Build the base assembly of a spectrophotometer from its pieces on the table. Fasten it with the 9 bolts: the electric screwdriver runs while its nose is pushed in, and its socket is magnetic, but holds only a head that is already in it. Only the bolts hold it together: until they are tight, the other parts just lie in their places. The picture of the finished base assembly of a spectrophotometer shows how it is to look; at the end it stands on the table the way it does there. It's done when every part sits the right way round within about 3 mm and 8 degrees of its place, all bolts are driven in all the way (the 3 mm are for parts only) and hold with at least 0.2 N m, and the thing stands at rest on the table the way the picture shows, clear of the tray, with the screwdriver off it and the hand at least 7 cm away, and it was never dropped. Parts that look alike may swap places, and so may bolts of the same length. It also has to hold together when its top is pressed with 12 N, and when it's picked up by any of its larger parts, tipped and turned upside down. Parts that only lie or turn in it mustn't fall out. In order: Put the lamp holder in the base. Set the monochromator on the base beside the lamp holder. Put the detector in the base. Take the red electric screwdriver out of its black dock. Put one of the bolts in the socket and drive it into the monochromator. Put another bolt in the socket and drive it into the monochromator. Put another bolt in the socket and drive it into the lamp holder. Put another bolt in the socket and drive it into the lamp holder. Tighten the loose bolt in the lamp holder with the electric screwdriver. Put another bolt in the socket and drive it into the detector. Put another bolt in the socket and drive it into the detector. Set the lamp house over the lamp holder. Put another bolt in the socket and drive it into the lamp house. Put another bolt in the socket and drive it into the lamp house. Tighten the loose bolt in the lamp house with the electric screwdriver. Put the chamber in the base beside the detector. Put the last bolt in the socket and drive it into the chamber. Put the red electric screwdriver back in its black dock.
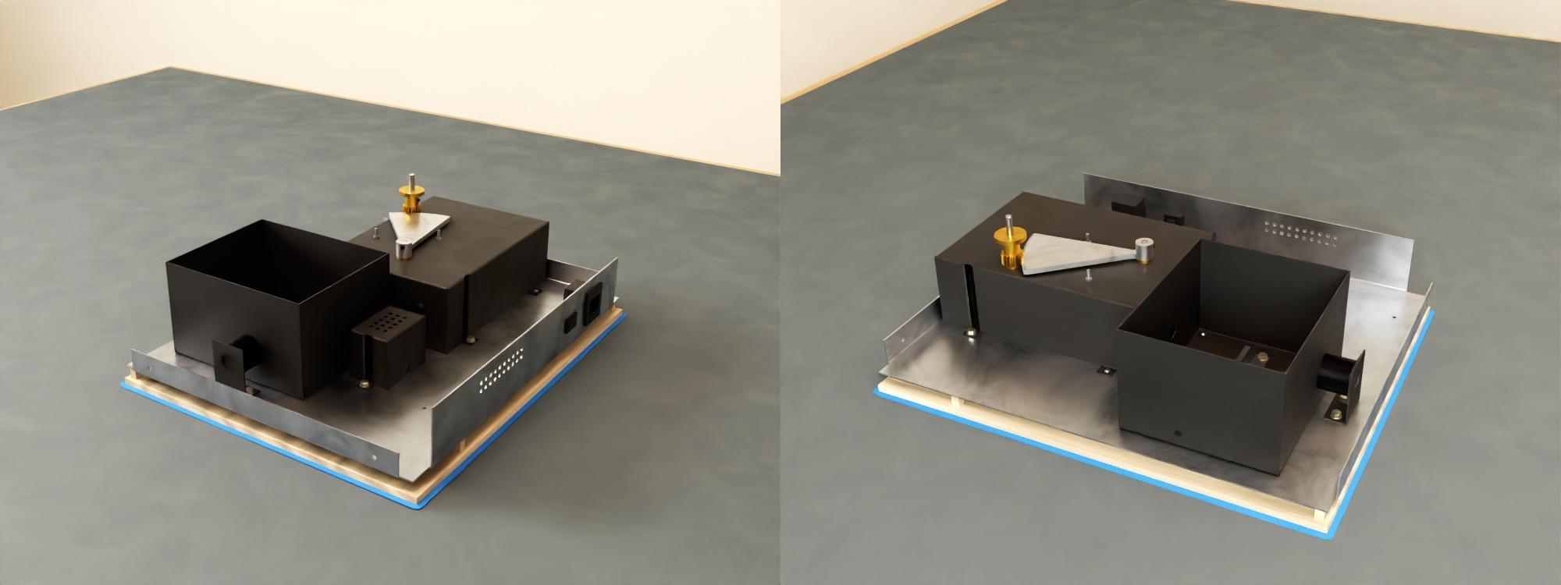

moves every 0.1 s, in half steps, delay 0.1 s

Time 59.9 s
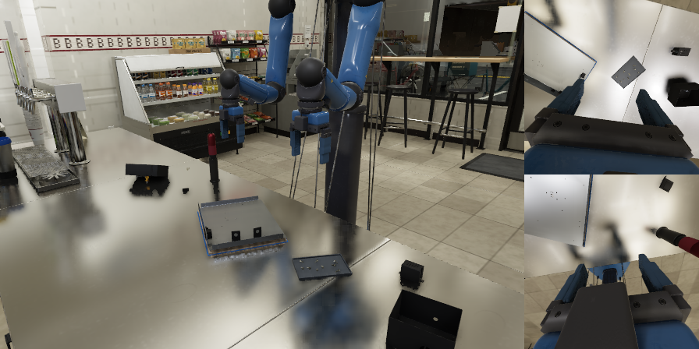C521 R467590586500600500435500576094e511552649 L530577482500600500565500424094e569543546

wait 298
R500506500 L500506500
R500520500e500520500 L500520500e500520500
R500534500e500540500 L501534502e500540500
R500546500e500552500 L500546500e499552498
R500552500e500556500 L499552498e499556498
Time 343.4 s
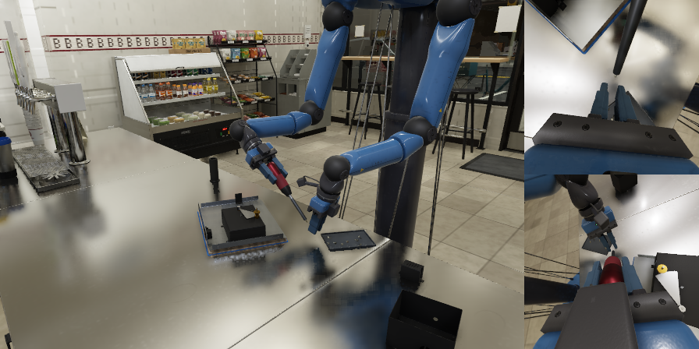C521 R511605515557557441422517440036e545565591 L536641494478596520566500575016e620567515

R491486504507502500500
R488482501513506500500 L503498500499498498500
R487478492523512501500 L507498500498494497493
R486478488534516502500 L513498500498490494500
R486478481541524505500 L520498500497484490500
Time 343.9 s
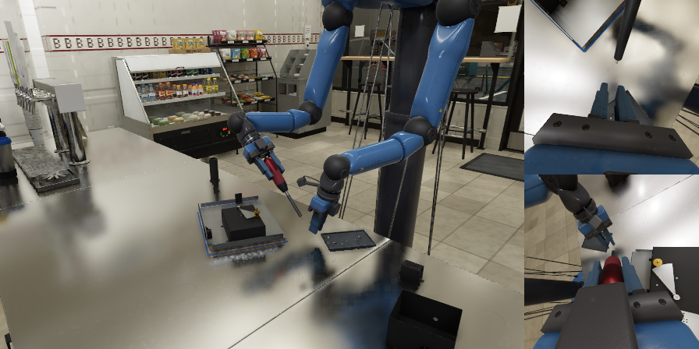C521 R507600514552568449417527451036e543564589 L537641493480596518563499578013e621568516

R487478472546532508500 L526496501498478487500
R488478467547538510500 L532494499495472484500
R485480464545544514500 L537494500493466480500
R484478462538548517500 L537496500491464482500
R484478462532552519500 L534498499490464483500
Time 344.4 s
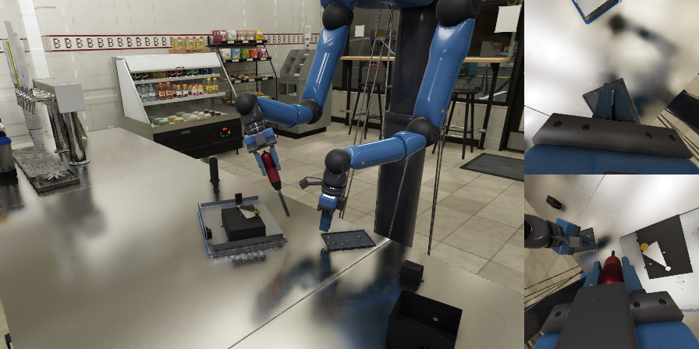C521 R503595505526591468404527499036e542561579 L546640493491599508538496592009e625569518

R484478465526554521500 L530500497489468486500
R485476466519554523500 L526504498492474489500
R489478468514548522500 L520510500494482492500
R490480473509542518500 L513512500496488495500
R490484480504532515500 L507510500
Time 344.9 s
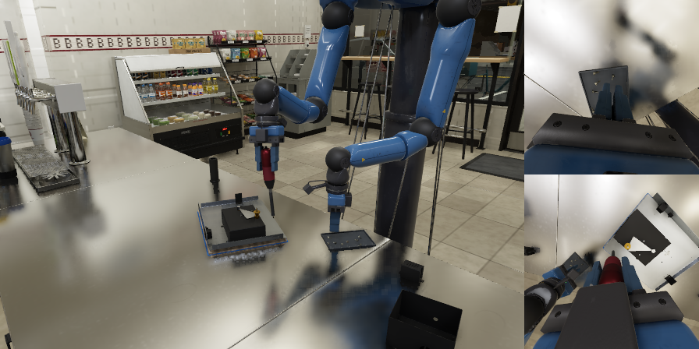C521 R500590496497598479411506544036e545559571 L552641493500600500517500599009e627569520

R493490488501520512500 L503508500499498498500
R497494492501512504500 L500506500
R500494497
R500496500500500500500
hold
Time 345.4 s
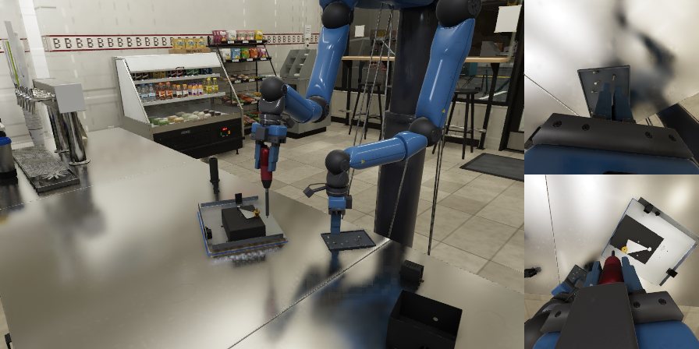C521 R498589494487598482418500557036e546558568 L552643493501600499515501599009e626569520

hold
hold
R501496502
hold
hold
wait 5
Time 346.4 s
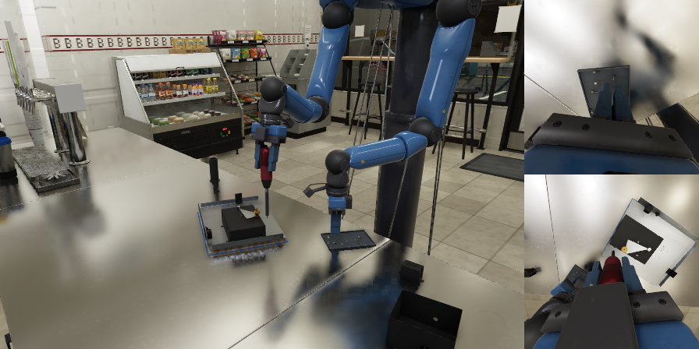C521 R498589494487598482418500557036e546558568 L553643493501600499515500599009e626569520

hold
hold
hold
hold
hold
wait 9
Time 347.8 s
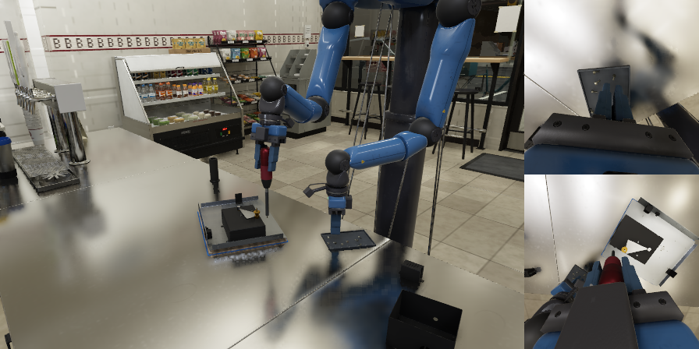C521 R498589494487598482418500557036e546558568 L553643493501600499515500599009e626569520

hold
hold
hold
hold
hold
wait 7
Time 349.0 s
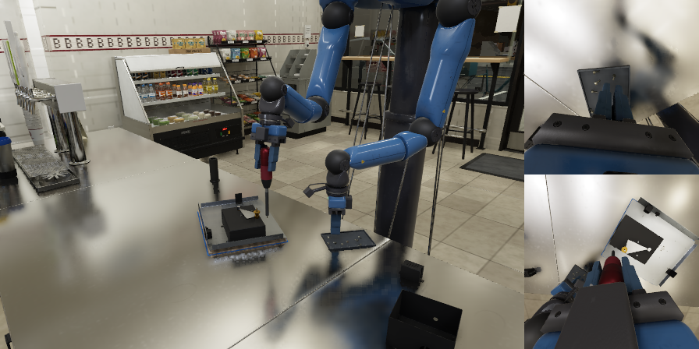C521 R498589494487598482418500557036e546558568 L553643493501600499515500599009e626569520

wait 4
R501498502501500502500
R500504500
R500514500
R500524500
R498532501
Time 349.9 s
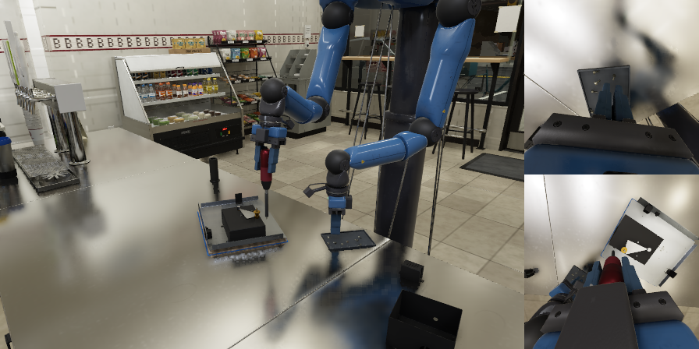C521 R498590494487598483418499557036e546558568 L553643493501600499515500599009e626569520

R496536501
R496538501502500499500
R498530501
R500520500
R503512500
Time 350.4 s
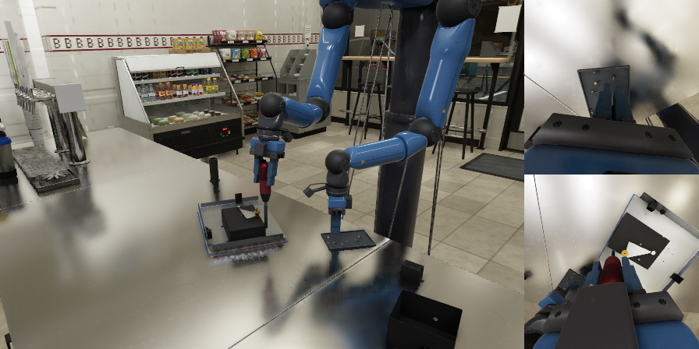C521 R497601494487598483418499557036e547559570 L553643493501600499515500599009e626569520

R501504502
R501500502
hold
hold
hold
